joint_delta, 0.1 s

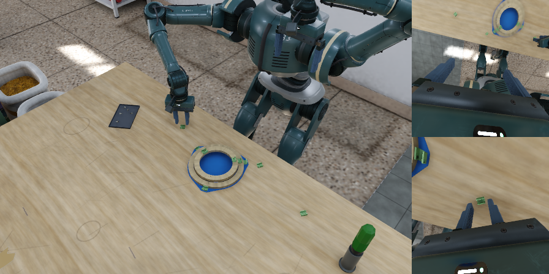R joints 98 46 -120 115 -95 65 33, 396 -195 800, 0 0 -100, 57 -82 0, 33. L joints -8 137 52 108 -32 101 -129, 285 207 1216, 0 0 -100, 0 -100 0, 110. Torso joints 338. Base. Camera 1043 619 1759, -48 -51 -72, -70 71 -3

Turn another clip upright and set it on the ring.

R499493494495497496499500 L500501500498501502499500 T499
